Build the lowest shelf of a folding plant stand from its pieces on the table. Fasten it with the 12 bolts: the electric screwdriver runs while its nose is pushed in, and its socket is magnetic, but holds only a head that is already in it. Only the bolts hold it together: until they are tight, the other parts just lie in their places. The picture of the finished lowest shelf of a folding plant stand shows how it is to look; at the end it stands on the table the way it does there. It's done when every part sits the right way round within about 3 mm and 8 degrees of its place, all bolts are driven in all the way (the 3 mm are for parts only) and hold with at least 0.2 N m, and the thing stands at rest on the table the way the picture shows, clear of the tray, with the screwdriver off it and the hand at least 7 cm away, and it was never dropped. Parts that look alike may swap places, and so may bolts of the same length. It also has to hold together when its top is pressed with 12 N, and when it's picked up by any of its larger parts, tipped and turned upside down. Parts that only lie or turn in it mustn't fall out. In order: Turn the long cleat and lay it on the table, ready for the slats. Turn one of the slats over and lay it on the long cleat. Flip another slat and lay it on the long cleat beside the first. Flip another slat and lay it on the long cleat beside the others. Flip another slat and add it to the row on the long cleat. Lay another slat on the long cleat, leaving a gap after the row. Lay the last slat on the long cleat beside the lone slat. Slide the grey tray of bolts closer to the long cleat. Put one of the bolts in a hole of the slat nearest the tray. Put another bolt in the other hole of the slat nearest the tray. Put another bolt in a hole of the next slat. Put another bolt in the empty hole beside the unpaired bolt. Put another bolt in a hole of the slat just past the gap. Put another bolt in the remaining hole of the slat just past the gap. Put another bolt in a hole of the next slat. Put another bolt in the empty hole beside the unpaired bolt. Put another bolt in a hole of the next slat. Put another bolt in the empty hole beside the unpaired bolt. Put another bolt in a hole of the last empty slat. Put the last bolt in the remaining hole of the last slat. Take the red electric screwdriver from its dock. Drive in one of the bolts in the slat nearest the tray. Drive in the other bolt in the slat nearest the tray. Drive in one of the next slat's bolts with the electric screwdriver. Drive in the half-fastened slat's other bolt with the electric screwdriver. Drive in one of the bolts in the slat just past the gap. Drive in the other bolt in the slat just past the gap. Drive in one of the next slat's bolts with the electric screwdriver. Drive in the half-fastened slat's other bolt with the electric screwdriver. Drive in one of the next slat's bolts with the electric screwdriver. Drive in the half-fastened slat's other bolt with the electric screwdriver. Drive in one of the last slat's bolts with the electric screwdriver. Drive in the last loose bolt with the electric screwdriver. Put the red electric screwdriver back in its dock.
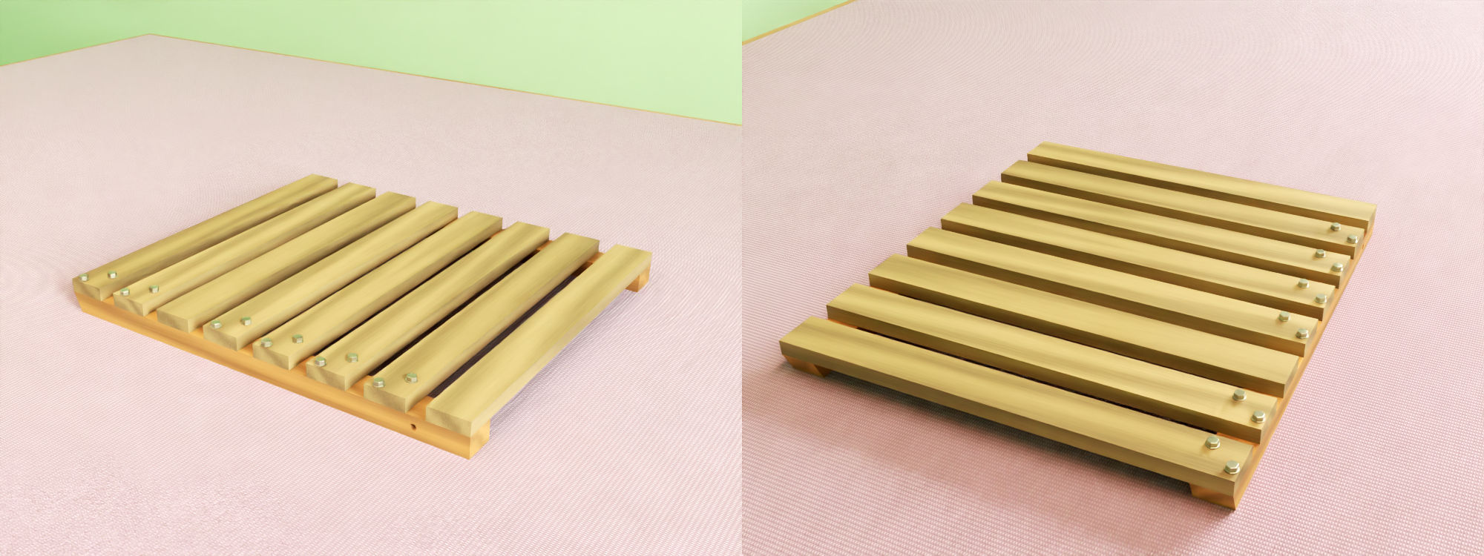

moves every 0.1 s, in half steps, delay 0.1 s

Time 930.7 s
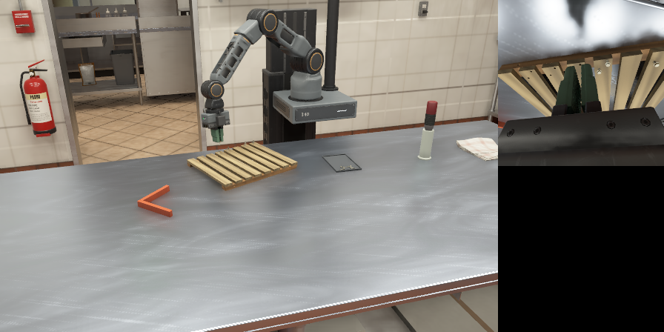C523 R468643645507599488582502558006e514537691

R500512497
R500506497
R500506500
R500504500
hold
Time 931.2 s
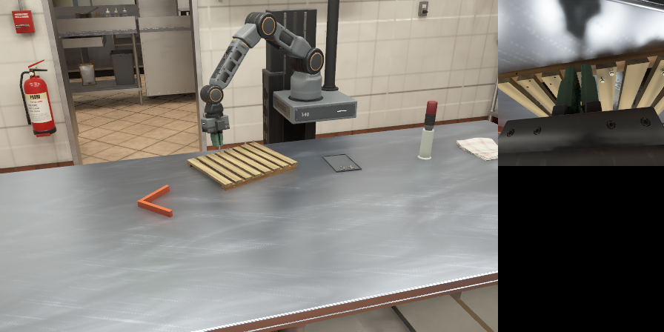C523 R468647645506599488582502557006e513539690

hold
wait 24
R502504499
R502506499
R502506499
R500506500
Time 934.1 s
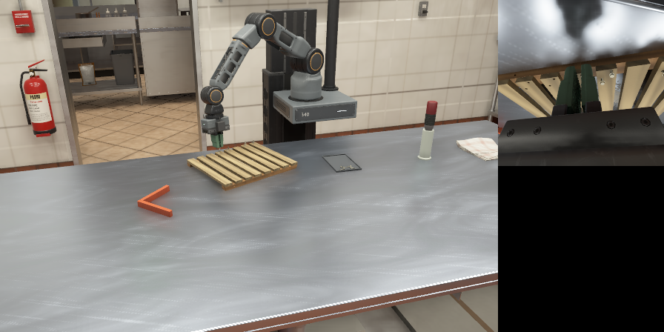C523 R468648645506599488582501557006e513540690

R499504498
R499502498
R502502499
hold
R502502499
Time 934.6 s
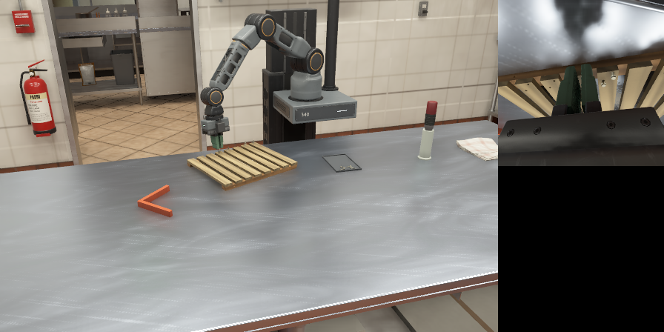C523 R468649644506599488582502557006e512541689

R500500497
hold
R502498499
hold
R502500499
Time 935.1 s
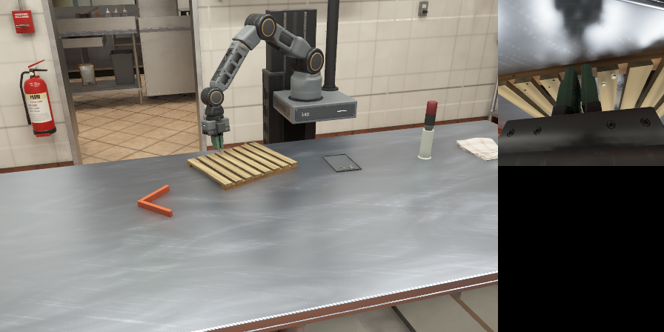C523 R468649644506599488582502557006e512541689

hold
R499502498497498500500
R499502498491500494500
R500504500484500489500
R498506501483500488500
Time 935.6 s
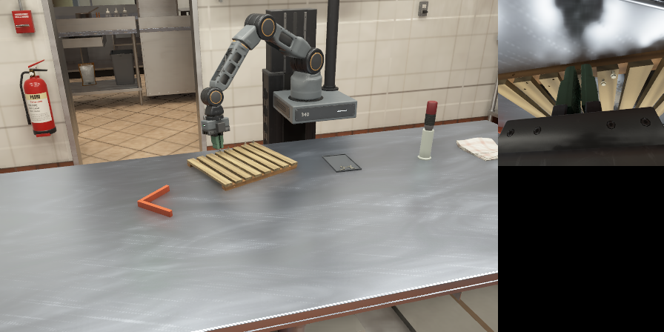C523 R468649644508599485582502557006e512541690

R498506501483500488500
R498506501483500488500
R500504500486500491500
R500500500491500494500
hold
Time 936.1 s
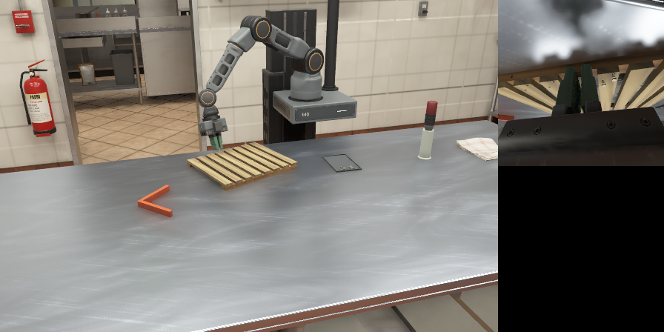C523 R468650644518594471582502557006e508543693

R500500500
hold
hold
hold
hold
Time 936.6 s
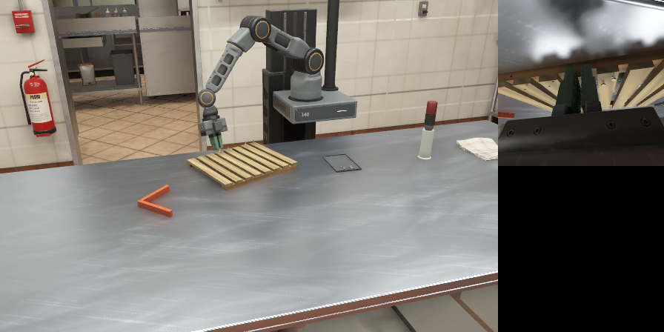C523 R468650644519593470582502557006e508543693

R500504500499500498500
R500506500498500497500
R500506500496500498500
R501504502
R501502502499500498500
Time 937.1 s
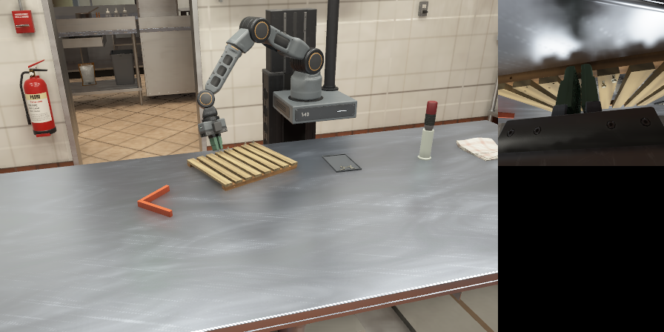C523 R468651644520593468582502557006e507544693

R500500500500500497515
R500500500500500500507
hold
hold
hold
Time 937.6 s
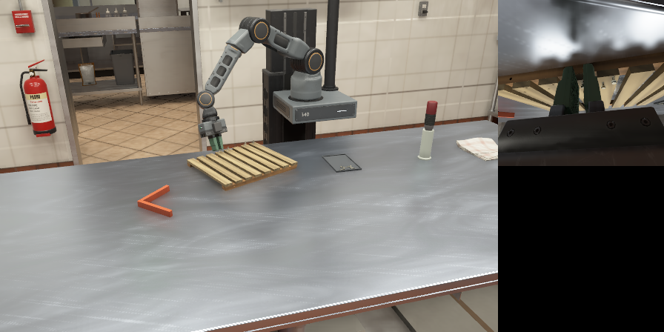C523 R468651644521592468582502557015e507544694

hold
hold
hold
hold
hold
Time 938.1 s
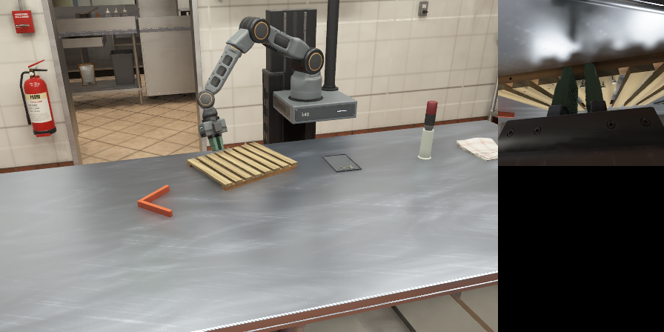C523 R468651644521592468582502557013e507544694

hold
hold
hold
hold
hold
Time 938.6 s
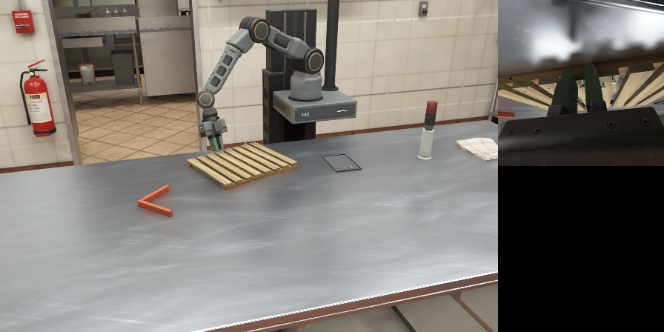C523 R468651644521592468582502557013e507544694

hold
hold
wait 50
R498494501
R497480502
R501466502503498500500
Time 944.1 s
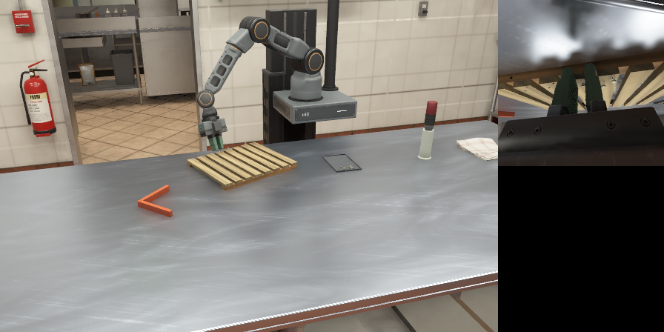C523 R468650645521592468582502557013e507544694

R512456496506494505500
R531460478512488509500
R556474457517480512500
R575490440521476517500
R581494435520476520500
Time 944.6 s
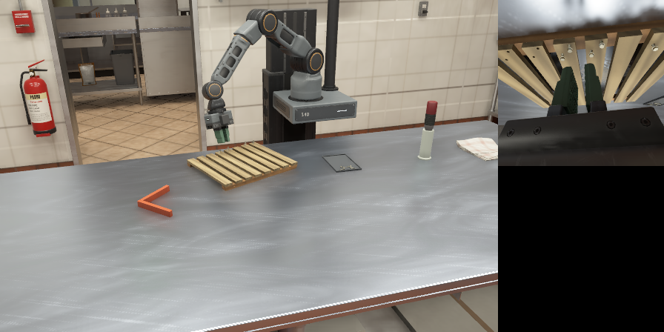C523 R476641638517596479575501566013e514537691

R582494440520476520500
R580496444519476521500
R583496447517476522500
R586496451517476522500
R588498457515476523503
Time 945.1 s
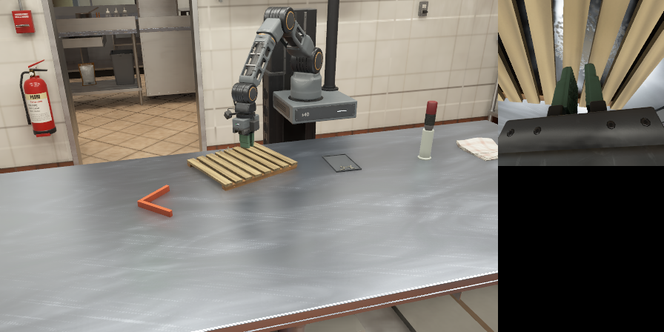C523 R499640623499600498558502581013e530534679

R591498461514474525500
R592498462514474525500
R594498465514476525496
R595498470512476526500
R596498474509476525500
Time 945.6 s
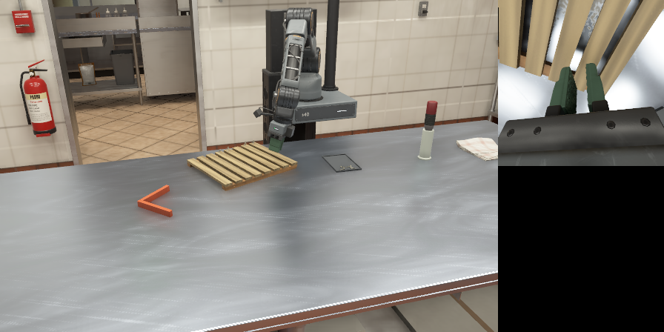C523 R524639613476597508537501593016e548535671

R599500477508476527505
R595502480506476528500
R596500484506476528500
R597500491506476528500
R599500495503474528500
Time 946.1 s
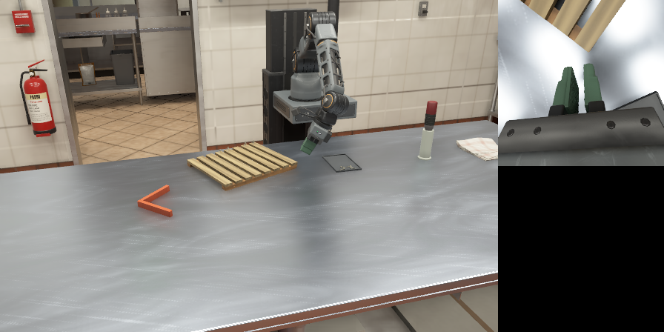C523 R550639607450587507515501599011e568539667

R600506499502474529500
R599510505502476529500
R599510507499476528500
R600510512498476527500
R599512515498476527500
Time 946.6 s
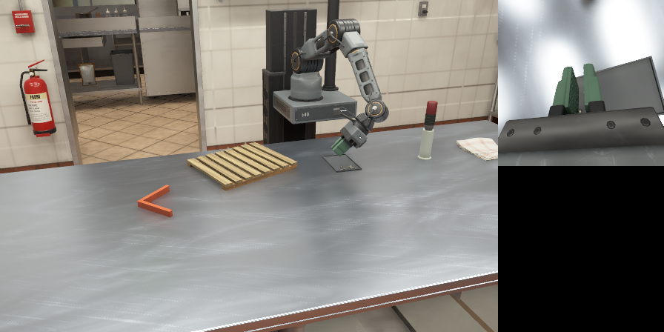C523 R578641608429570493491501600011e589546667

R592516515497476525500
R583518512495480524500
R562520508496486518500
R531526504497492510500
R507524502
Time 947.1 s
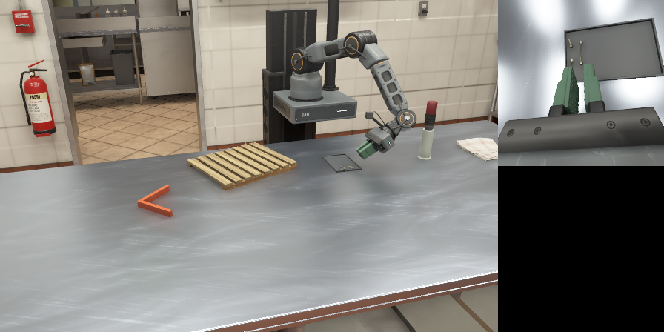C523 R599646612419554478474500596011e606557671

R498514501
hold
hold
hold
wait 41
R495500496
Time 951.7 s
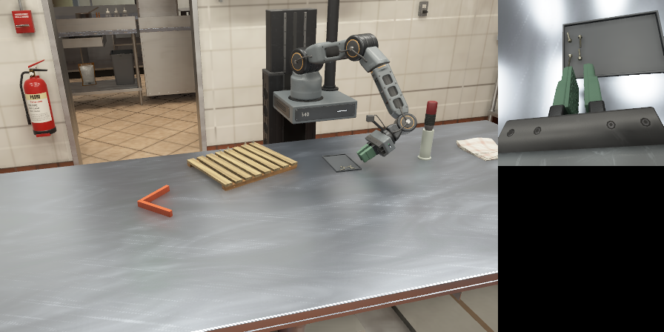C523 R599648612419554477473500596011e607560670

R481500492
R465502487
R453502485
R455502487
R466504491
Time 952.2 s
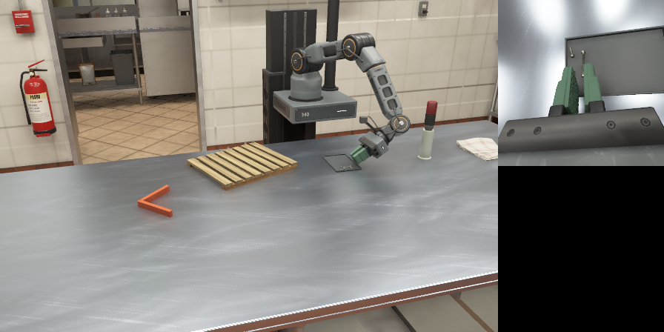C523 R591649609419554477473500596011e604559668

R481508495500498500500
R493510498
R497510500500494500500
R498506501500486500500
R498502504500478500500
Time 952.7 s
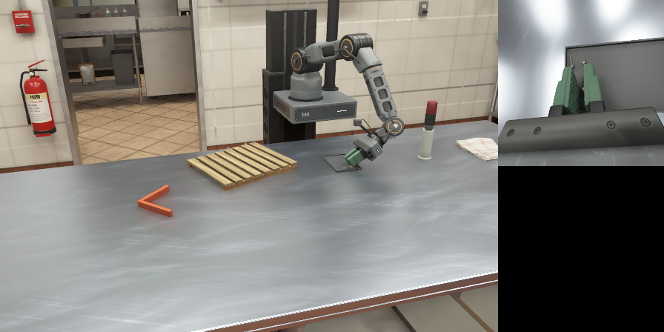C523 R587651608419554476471500596011e601559667

R498500504500474500500
R496502505500474500500
R498500504500476500500
R498500504500476500500
R498500504500480500500
